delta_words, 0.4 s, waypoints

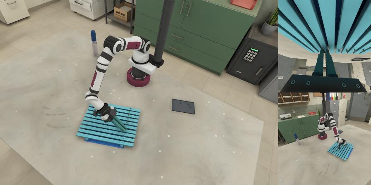R -11 862 481, 68 67 -29, 39 0 92, 6. Camera 902, 7 75 65, 100 -9 0

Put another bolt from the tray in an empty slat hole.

R left 1 down 1 away 1 tipaway 0 close 6
